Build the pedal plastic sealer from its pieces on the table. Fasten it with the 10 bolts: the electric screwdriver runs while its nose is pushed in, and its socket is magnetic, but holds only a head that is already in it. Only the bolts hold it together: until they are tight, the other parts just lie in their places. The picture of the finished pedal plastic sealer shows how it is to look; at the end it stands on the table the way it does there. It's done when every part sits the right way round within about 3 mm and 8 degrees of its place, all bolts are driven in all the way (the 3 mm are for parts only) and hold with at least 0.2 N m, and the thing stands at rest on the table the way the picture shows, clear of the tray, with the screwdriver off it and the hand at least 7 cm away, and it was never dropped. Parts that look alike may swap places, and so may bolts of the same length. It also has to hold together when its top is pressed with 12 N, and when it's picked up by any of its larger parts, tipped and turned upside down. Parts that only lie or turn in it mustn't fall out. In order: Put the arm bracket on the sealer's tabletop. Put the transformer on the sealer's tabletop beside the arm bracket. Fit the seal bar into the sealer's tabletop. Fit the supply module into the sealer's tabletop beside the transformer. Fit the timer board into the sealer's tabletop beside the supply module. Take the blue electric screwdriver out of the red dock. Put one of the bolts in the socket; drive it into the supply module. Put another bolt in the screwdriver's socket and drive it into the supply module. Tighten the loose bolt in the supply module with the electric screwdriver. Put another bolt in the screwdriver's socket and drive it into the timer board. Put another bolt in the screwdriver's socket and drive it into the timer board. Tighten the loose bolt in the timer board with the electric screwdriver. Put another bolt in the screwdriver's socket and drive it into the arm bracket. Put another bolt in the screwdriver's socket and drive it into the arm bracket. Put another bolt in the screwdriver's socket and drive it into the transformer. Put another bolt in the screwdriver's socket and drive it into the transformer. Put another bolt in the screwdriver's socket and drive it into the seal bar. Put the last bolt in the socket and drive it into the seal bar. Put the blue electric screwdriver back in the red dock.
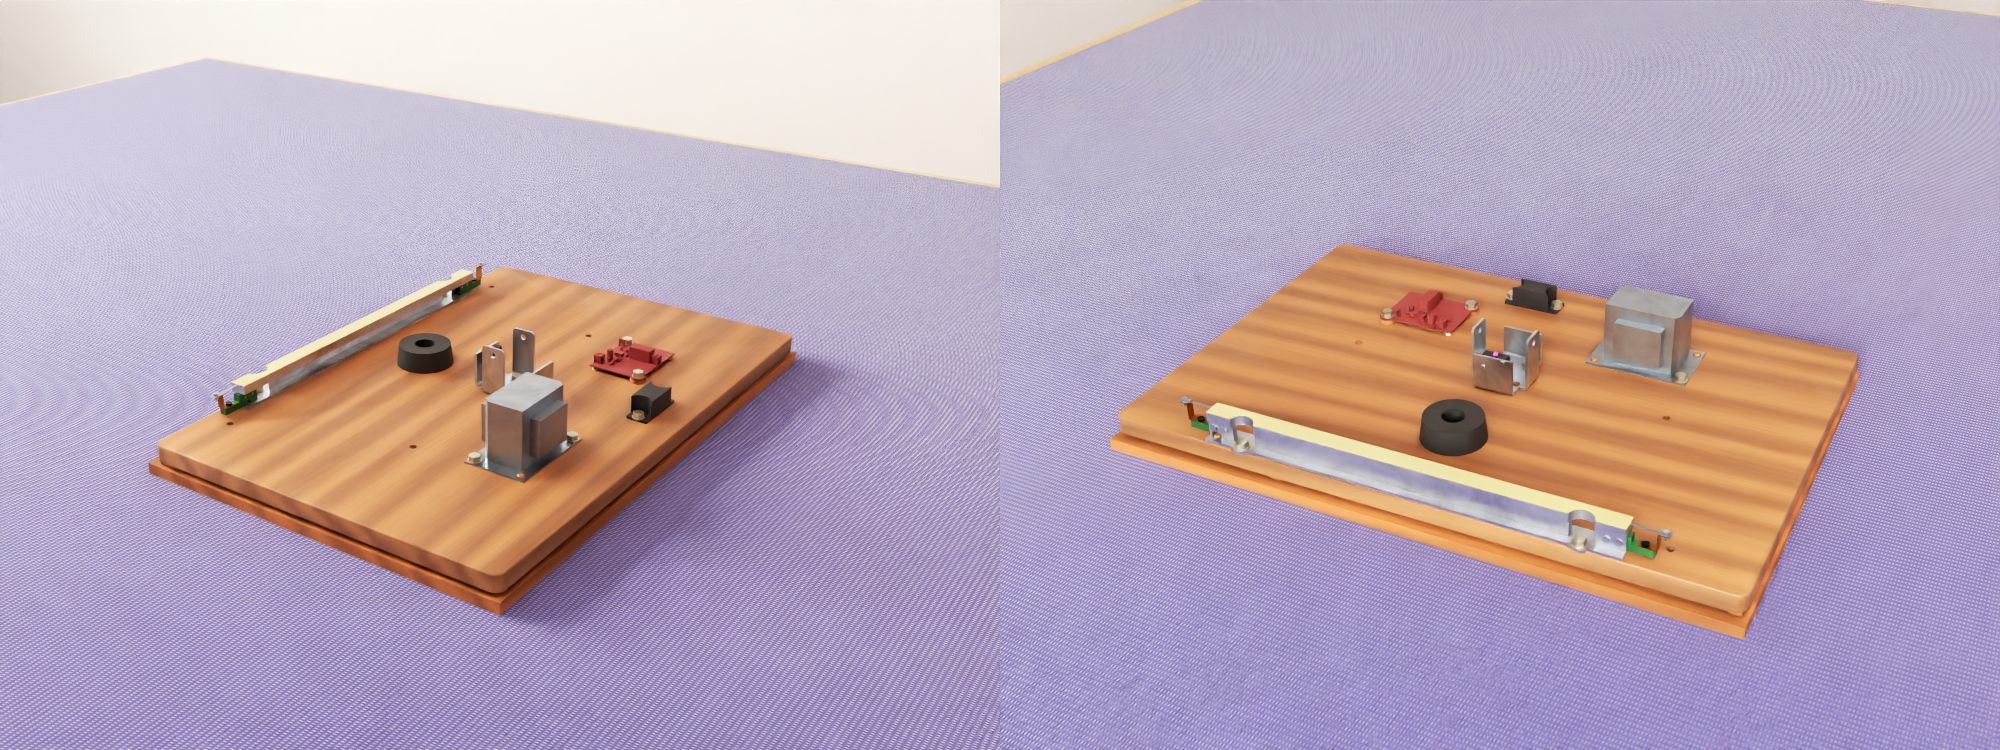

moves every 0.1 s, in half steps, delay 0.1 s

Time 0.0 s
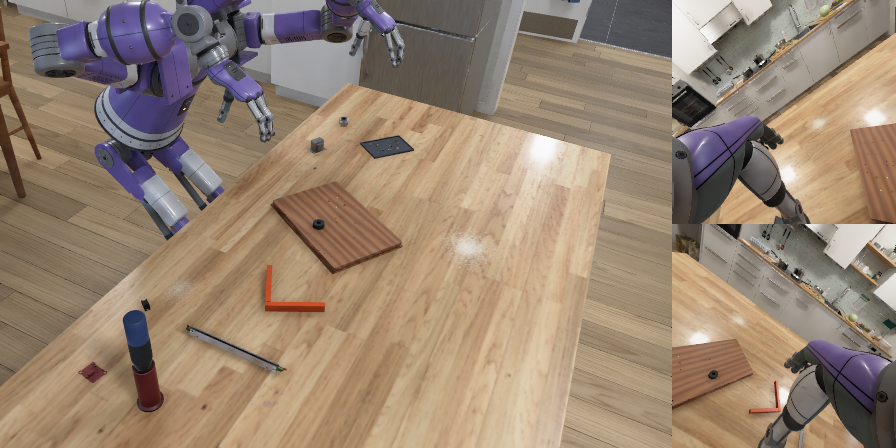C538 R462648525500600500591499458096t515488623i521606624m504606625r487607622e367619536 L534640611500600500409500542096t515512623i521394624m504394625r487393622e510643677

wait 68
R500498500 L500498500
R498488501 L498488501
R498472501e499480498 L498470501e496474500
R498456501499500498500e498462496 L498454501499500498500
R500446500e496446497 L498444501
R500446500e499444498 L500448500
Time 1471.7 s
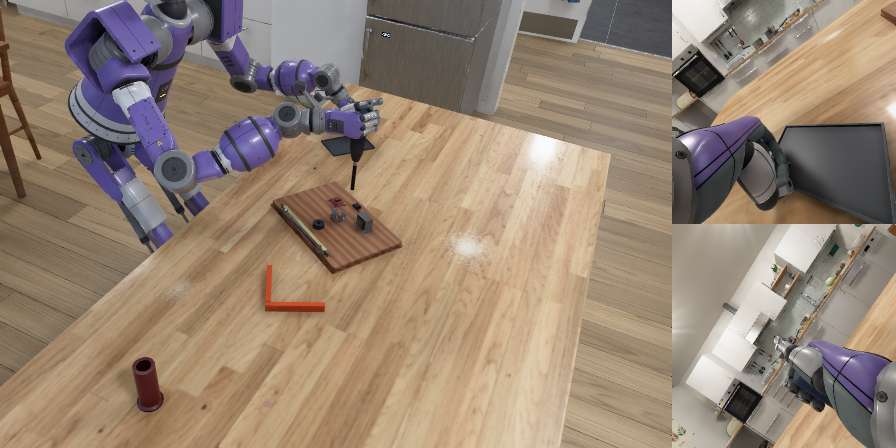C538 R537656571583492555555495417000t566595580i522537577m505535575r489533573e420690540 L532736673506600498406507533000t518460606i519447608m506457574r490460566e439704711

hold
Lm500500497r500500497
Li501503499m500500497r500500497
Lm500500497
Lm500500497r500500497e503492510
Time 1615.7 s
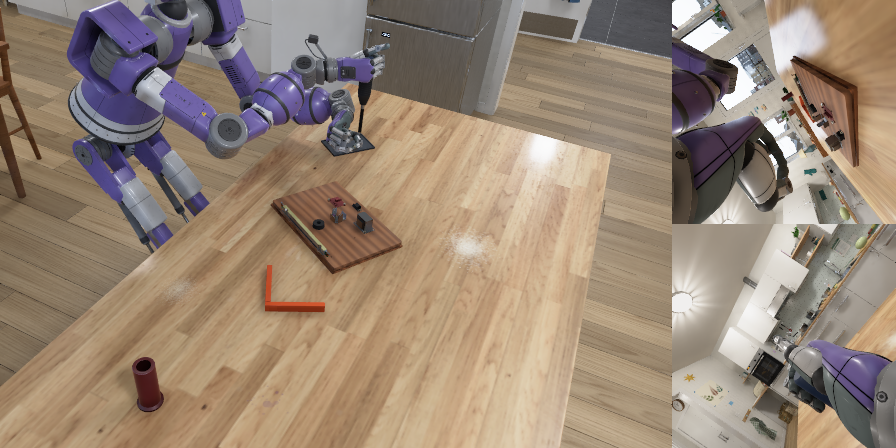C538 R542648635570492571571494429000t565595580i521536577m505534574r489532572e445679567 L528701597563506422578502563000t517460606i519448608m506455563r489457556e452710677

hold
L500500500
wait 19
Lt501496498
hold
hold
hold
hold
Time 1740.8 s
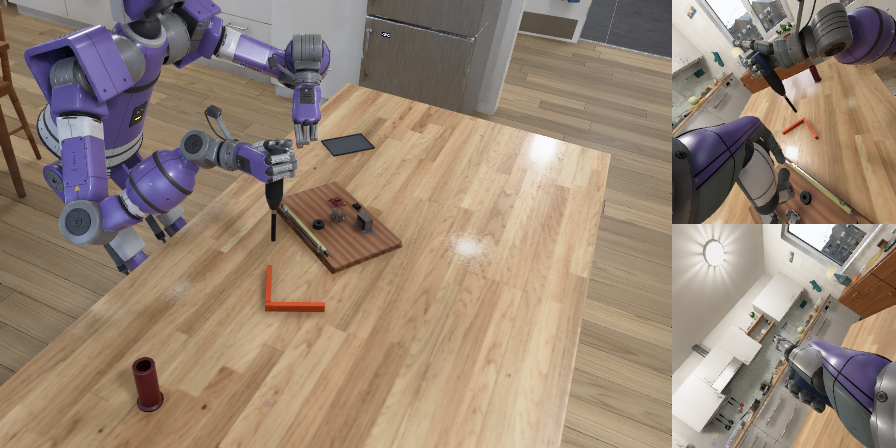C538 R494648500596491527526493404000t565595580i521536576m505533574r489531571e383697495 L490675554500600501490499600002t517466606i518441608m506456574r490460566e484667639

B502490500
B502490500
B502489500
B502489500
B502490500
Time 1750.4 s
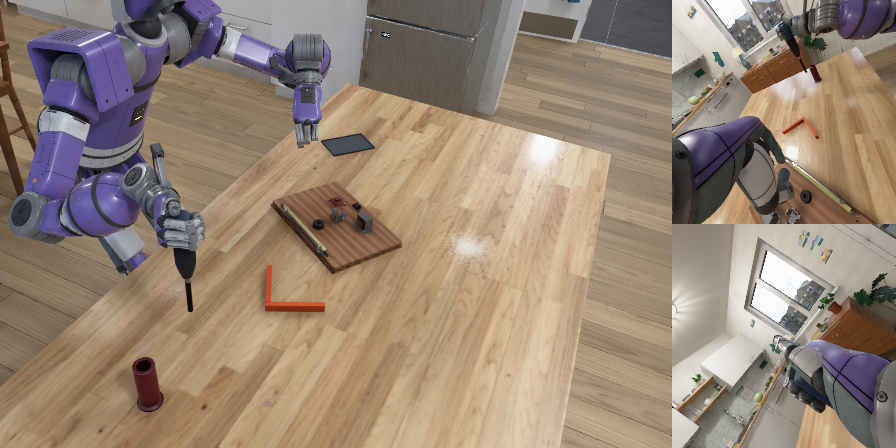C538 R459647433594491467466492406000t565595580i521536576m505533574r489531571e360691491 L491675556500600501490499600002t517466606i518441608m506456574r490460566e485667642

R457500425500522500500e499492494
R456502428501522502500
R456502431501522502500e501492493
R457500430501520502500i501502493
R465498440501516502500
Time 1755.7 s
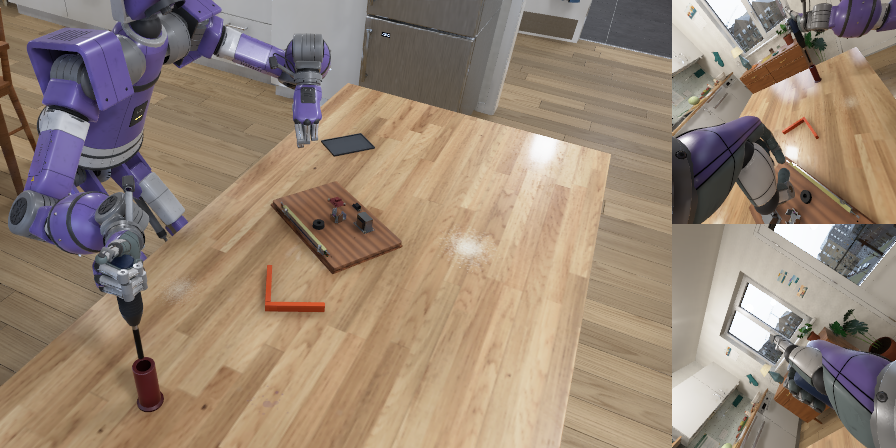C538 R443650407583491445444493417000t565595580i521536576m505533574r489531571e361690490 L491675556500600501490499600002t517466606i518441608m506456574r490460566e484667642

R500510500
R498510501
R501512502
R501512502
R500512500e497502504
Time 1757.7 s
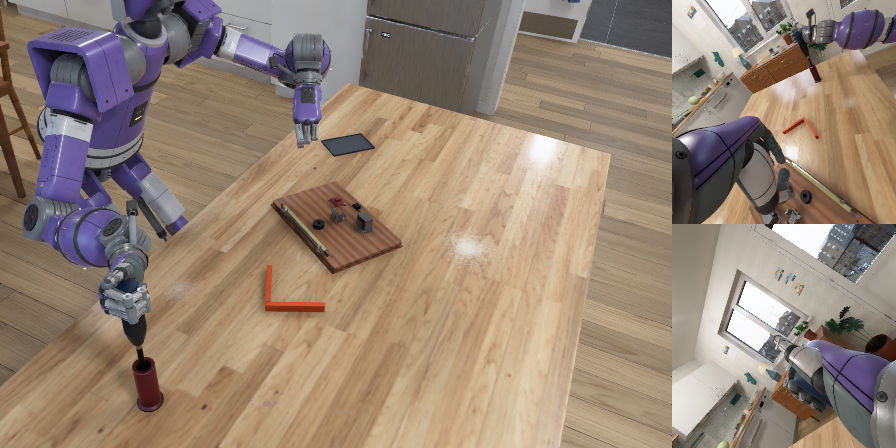C538 R443663407583491445444493417000t565595580i521536576m505533574r489531571e363698497 L491675556500600501490499600002t517466606i518441608m506456574r490460566e484667642

R500512500
R500510500
R500510500
R500510500
R500512500
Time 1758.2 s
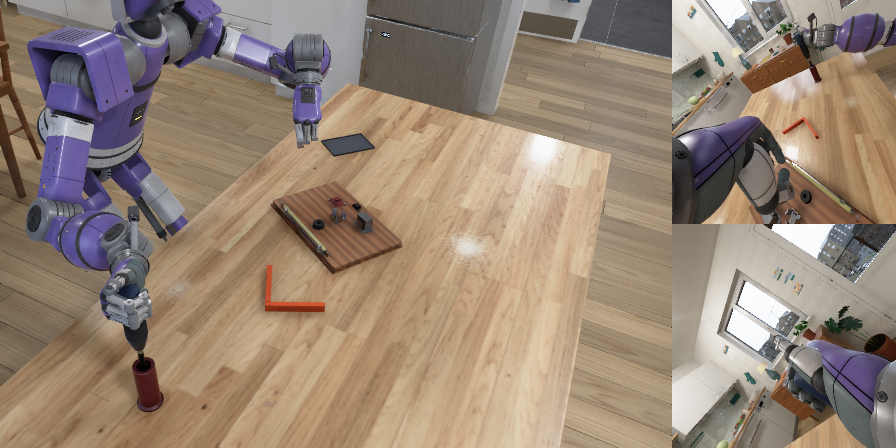C538 R443666407583492445444493417000t565595580i521536576m505533574r489531571e364699499 L491675556500600501490499600002t517466606i518441608m506456574r490460566e484667642

R500510500
R500512500e512512514
R500512500
R501514502
R499510503
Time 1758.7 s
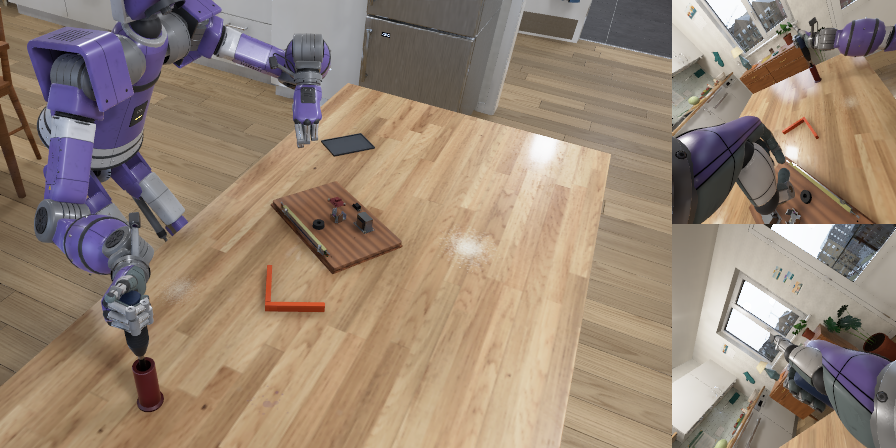C538 R443669407583492445444493417000t565595580i521536576m505533574r489531571e366702502 L491675556500600501491499600002t517466606i518441608m506456574r490460566e484667642

R498512501
R500510500
R500510500
R500510500
R500512500
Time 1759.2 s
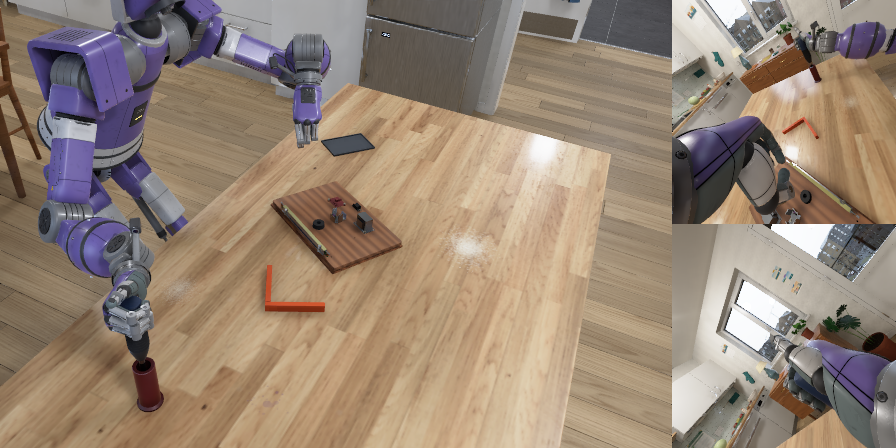C538 R442672407583491445444493417000t565595580i521536576m505533574r489531571e367703503 L491675556500600501490499600002t517466606i518441608m506456574r490460566e484667642

R500510500
R500510500
R500510500
R500512500
R500510500
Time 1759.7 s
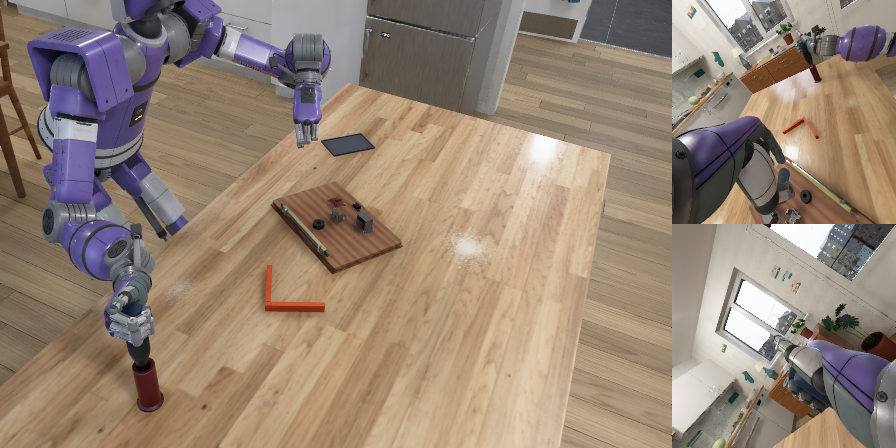C538 R443675407583492445444493417000t565595580i521536576m505533574r489531571e368704505 L491675556500600501490499600002t517466606i518441608m506456574r490460566e484667642

R500510500
R500508500e513510512
R501508502
R501506502
R500504500
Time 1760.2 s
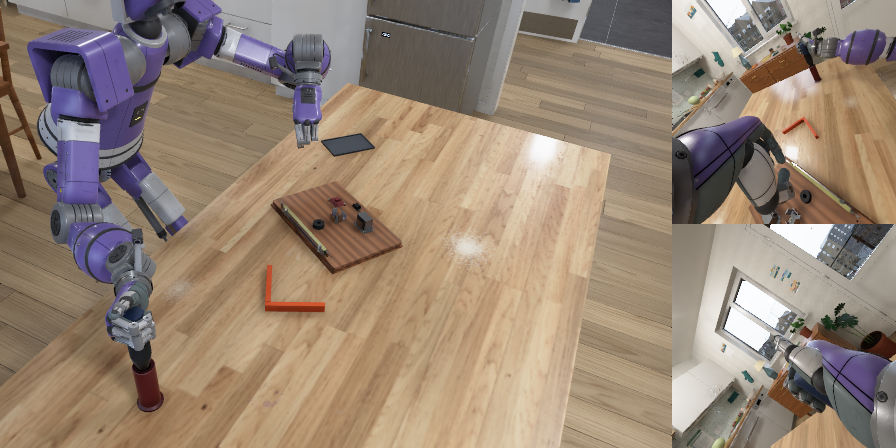C538 R443678407583491445444493417000t565595580i521536576m505533574r489531571e370706508 L491675556500600501490499600002t517466606i518441608m506456574r490460566e485667642

R500506500
R500506500
R500504500
R499504498
R499506498
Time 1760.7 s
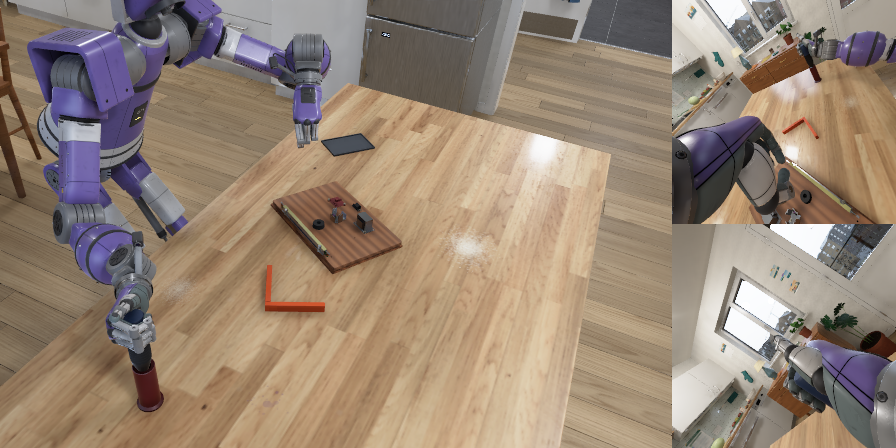C538 R443679407583491445444493417000t565595580i521536576m505533574r489531571e371707509 L491675556500600501490499600002t517466606i518441608m506456574r490460566e485667642

R499506498
R498506501
R498506501
R500508500
R500498500
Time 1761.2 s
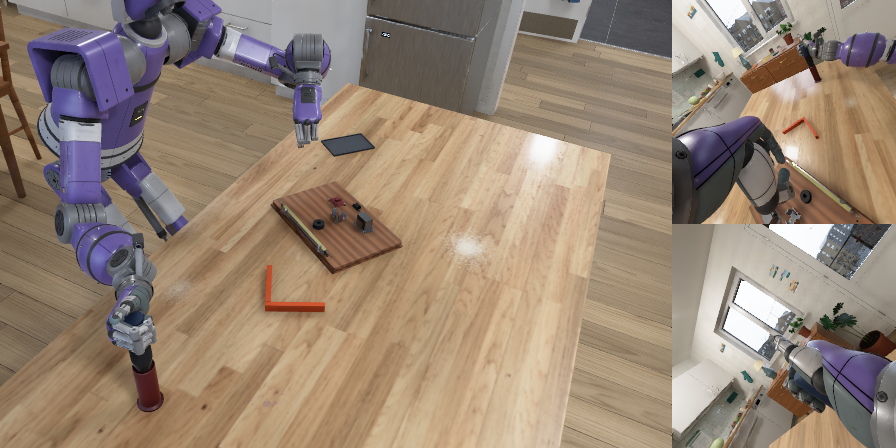C538 R443680407583492445444493417000t565595580i521536576m505533574r489531571e372707509 L491675556500600500490500600002t517466606i518441608m506456574r490460566e485667642

R499498498
hold
hold
hold
hold
hold
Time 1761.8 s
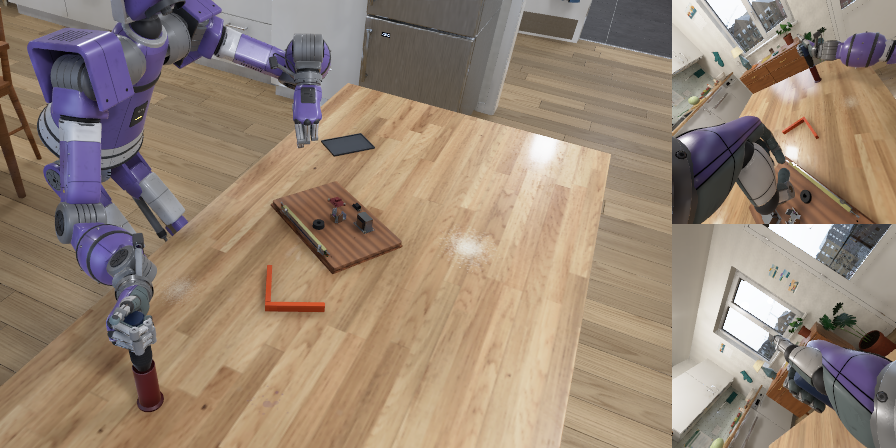C538 R443680407583492445444494417000t565595580i521536576m505533574r489531571e372707509 L491675556500600501490499600002t517466606i518441608m506456574r490460566e485667642

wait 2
R498500501498500501500i500501495m500502495r499501496
Ri500507504m500507506r499507507
Ri501524520m500526527r499525526
R499500498i502540526m500544534r498540529
Ri502537520m500541527r498540524
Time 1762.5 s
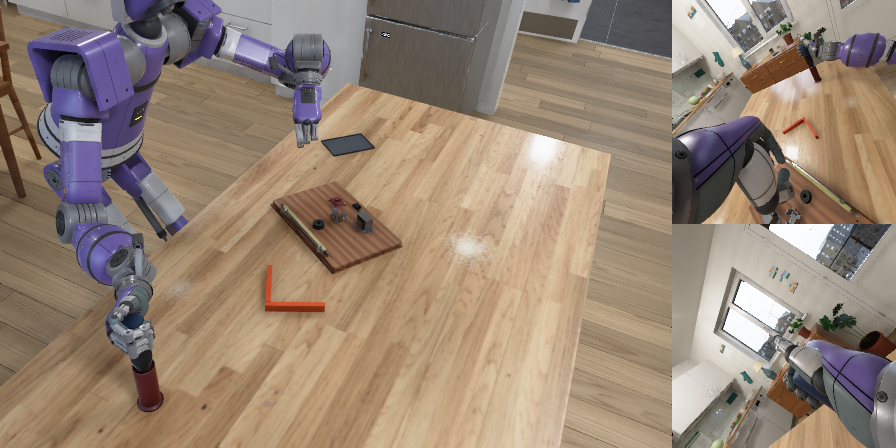C538 R442680407583491444444493418000t565596580i522557596m505556600r488553596e372707509 L491675556500600500491500600002t517466606i518441608m506456574r490460566e485667642

Ri501522508m500527510r499524510
Ri500509502m500512502r499511503
hold
Rm500502501
hold
hold
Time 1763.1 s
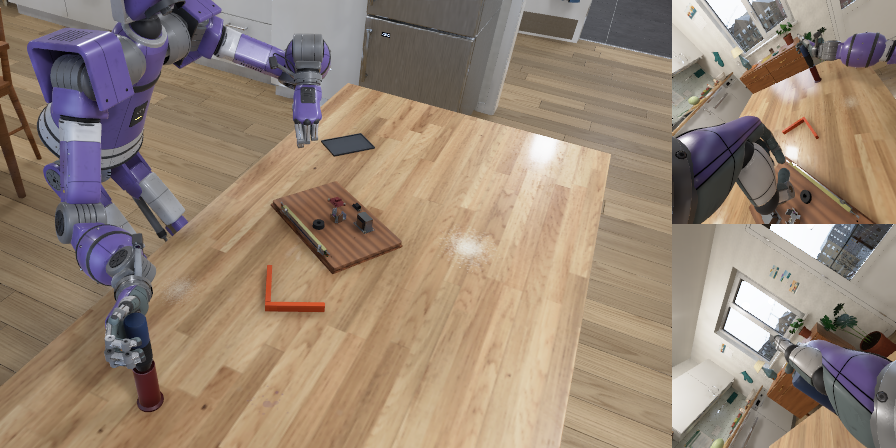C538 R442680407583491445444493417000t565596580i523580605m505584611r486578605e372707509 L491675556500600501490500600002t517466606i518441608m506456574r490460566e485667642

R501500502
R499500503
R500500504
R498500505
R500502504
R500502504
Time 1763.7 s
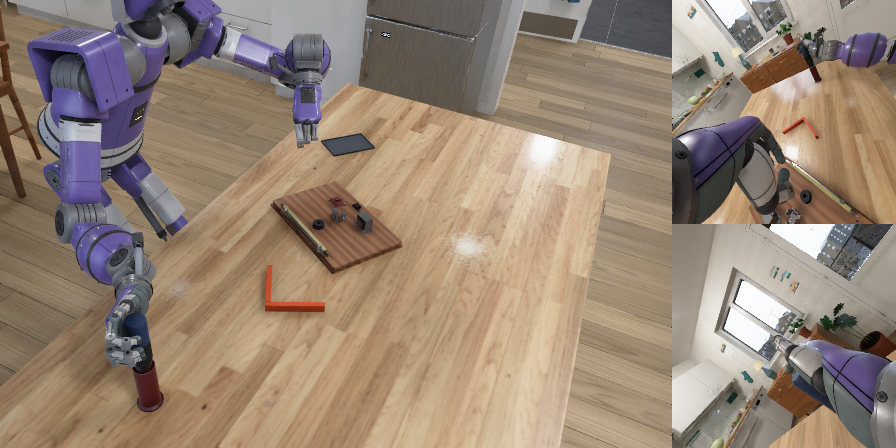C538 R442680408583491445444493417000t565596580i523580605m505584611r486578605e371708510 L491675556500600501490500600002t517466606i518441608m506456574r490460566e485667642

R499500503
R497500504
hold
R499500503
hold
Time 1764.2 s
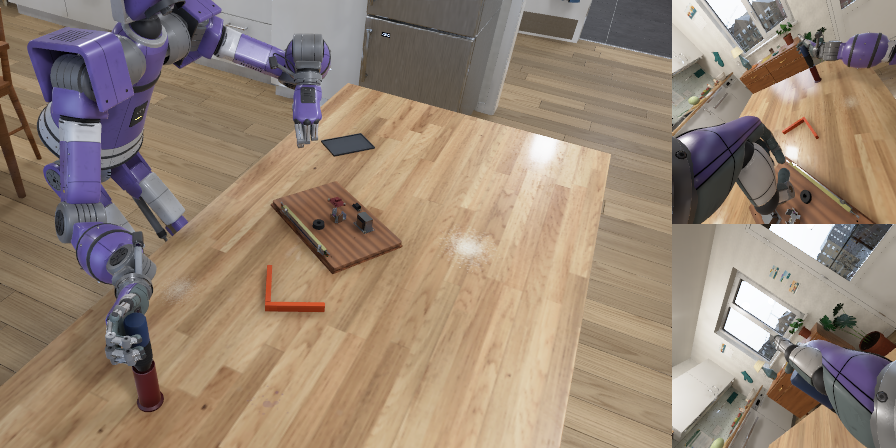C538 R442680409583491445444493417000t565596580i523580605m505584611r486578605e371708511 L491675556500600501490500600002t517466606i518441608m506456574r490460566e485667642

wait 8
Ri500501501
Rt501499501i501512506m500506503r500502502
Rt502496503i505537507m500527509r499515508
Rt503494505i509555493m501554501r495541507
Rt504494504i510549482m501558488r492557493
Rt503496503i506528481m501543478r492549482
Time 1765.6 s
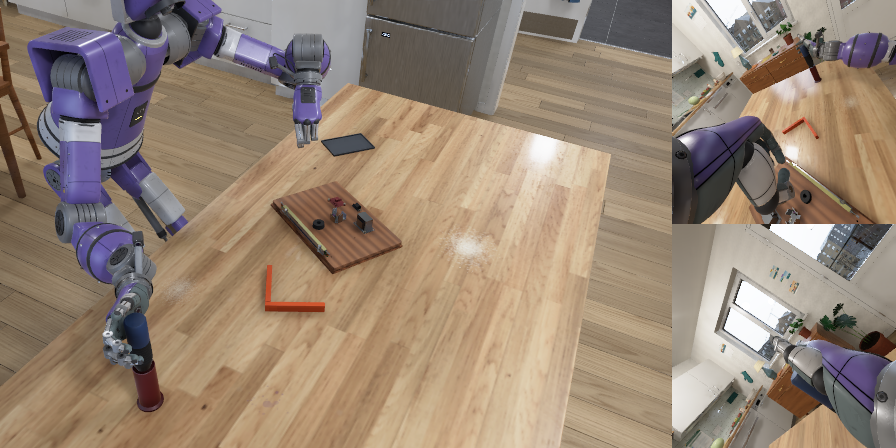C538 R442680409583491445444493417021t567591584i530628608m505626619r483608615e371708511 L491675556500600500490500600002t517466606i518441608m506456574r490460566e485667642

Rt501497502
Rm500507492r498510490
Ri501501499r500504495
hold
hold
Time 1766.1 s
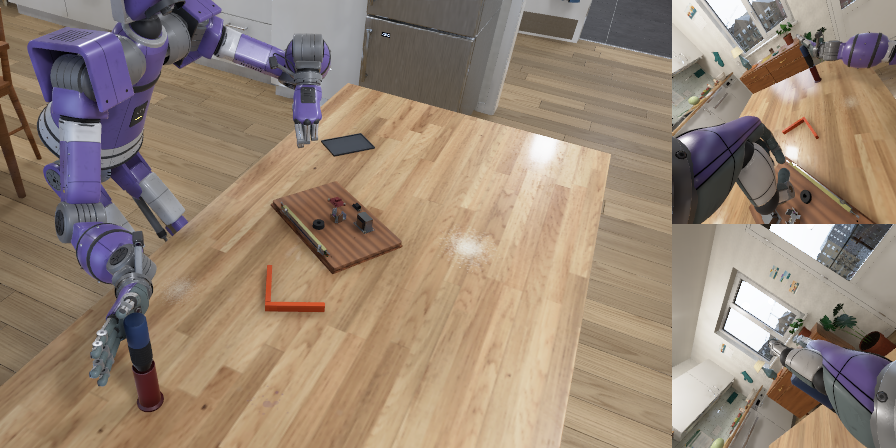C538 R442680409583491445444493417049t568587586i534646593m506657598r477647594e371708511 L491675556500600501490500600002t517466606i518441608m506456574r490460566e485667642

hold
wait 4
R496500500
R489502501
R483502502
R475500504
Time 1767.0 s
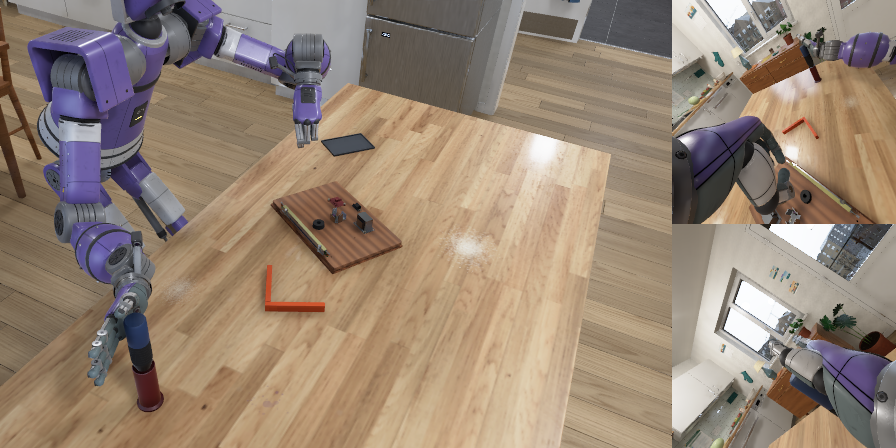C538 R440681409583491445444493417049t568587586i535646593m506657598r477648593e369708511 L491675556500600500490500600002t517466606i518441608m506456574r490460566e485667642

R466498504
R457494504
R450490503e447492498
R448478504
R448462504
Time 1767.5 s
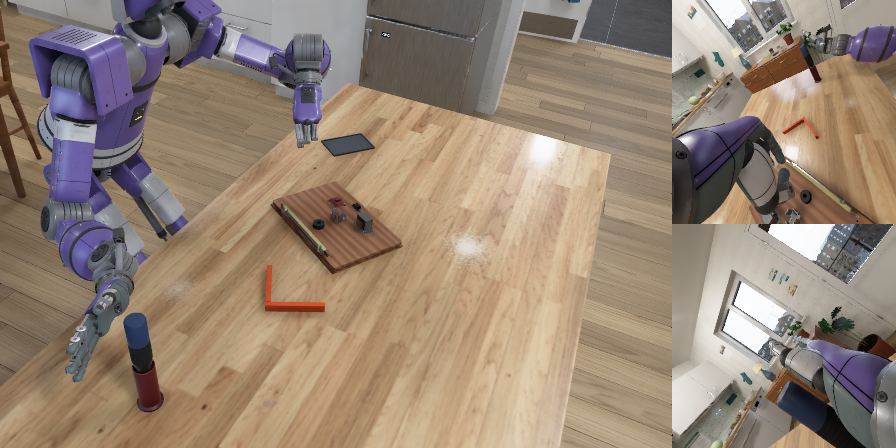C538 R430679410583492445444493417049t568587586i535646593m506657598r477648593e358707511 L491675556500600500491500600002t517466606i518441608m506456574r490460566e485667642

R455450505
R466444504
R474446502e456470475
R483458502
R489474501
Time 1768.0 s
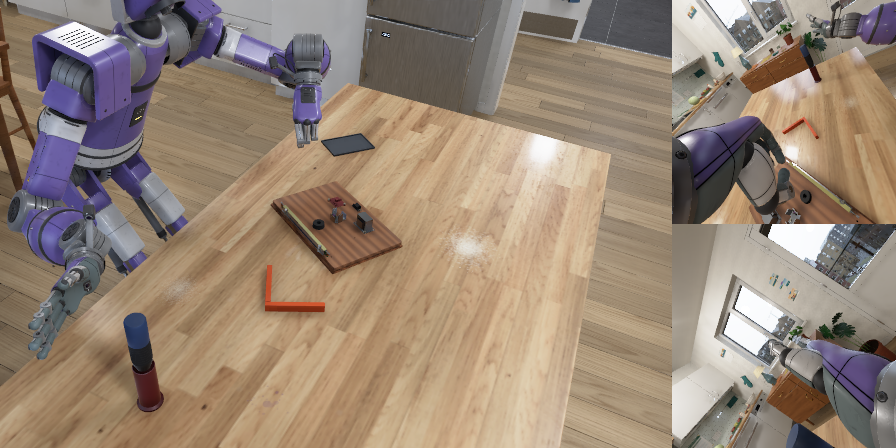C538 R421666411583491445444493417049t568587586i535646593m506657598r477648593e346700506 L491675556500600500490500600002t517466606i518441608m506456574r490460566e485667642

hold
R498496501
hold
R500500500
hold
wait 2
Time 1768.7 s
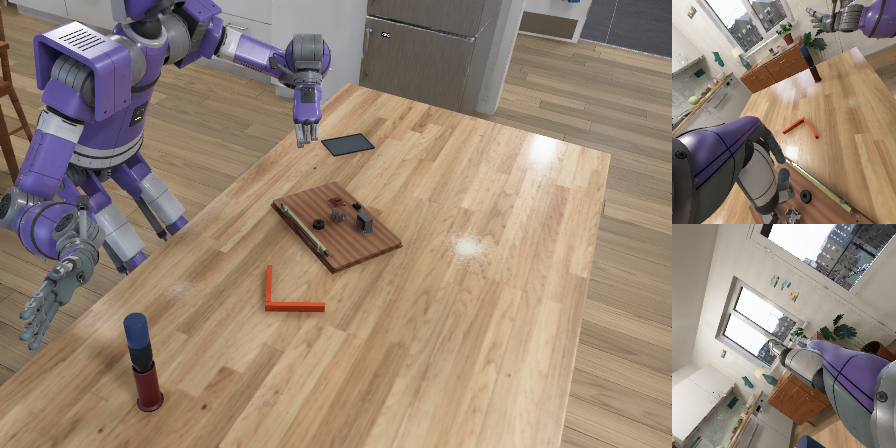C538 R420664411583491445444493417049t568587586i535646593m506657598r477648593e345700506 L491675556500600501490500600002t517466606i518441608m506456574r490460566e485667641

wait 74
Lt500502500i500498499
Lt500507501i499493499
Lt499512501i498488500
Lt499515502i498484500
Lt497516506i497483507
Lt497515512i498483515
Lt499516515i499486516
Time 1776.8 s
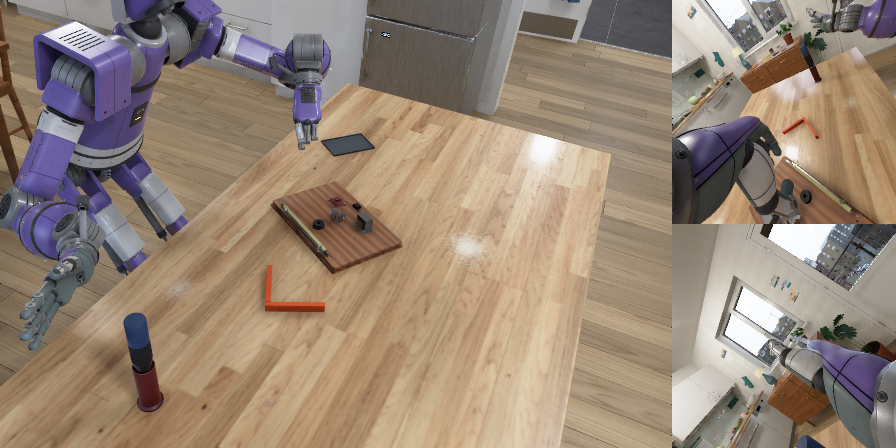C538 R420664411583491445444493417049t568587586i535646593m506657598r477648593e345700506 L491675556500600501490500600031t515484611i515420612m506456574r490460566e485667641

Lt501517511i500487510
hold
Li500494500
Lt500503500
hold
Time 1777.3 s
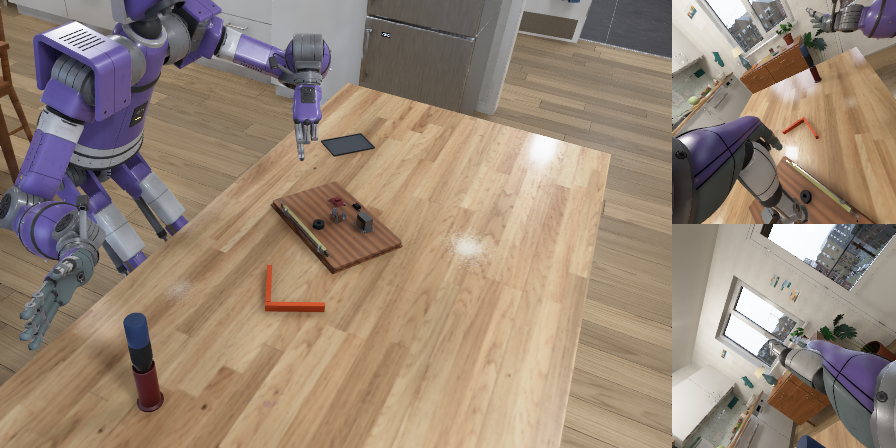C538 R420664411583491445444493417049t568587586i535646593m506657598r477648593e345700506 L491675556500600501490500600059t516503625i514402626m506456574r490460566e485667641

Lt499502500
hold
hold
hold
hold
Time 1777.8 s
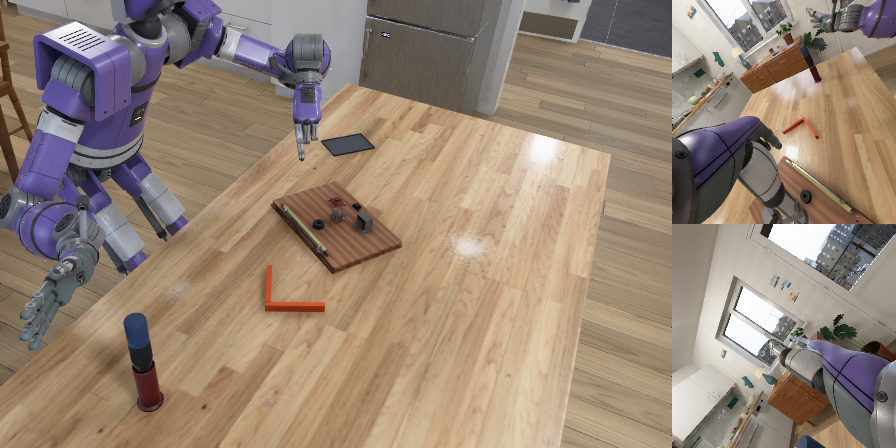C538 R420664411583491445444493417049t568587586i535646593m506657598r477648593e345700506 L491675556500600501490500600062t515506625i514401625m506456574r490460566e485667641

hold
hold
hold
hold
hold
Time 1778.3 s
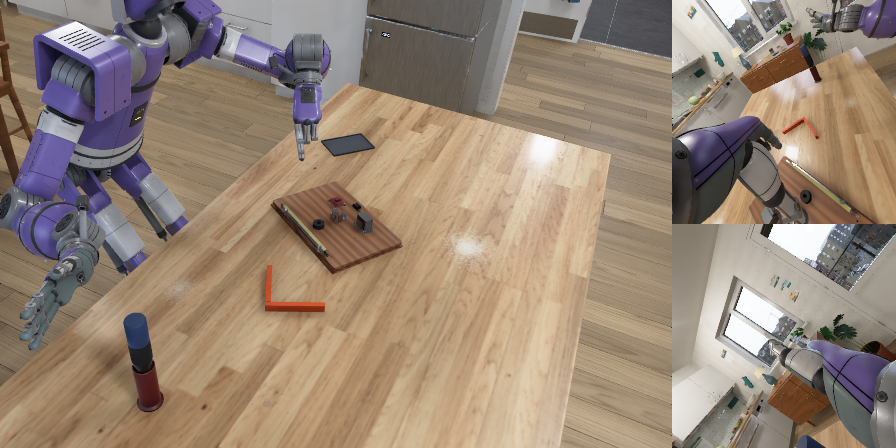C538 R420664411583491445444493417049t568587586i535646593m506657598r477648593e345700506 L491675556500600501490500600062t515506625i514401625m506456574r490460566e485667641

done
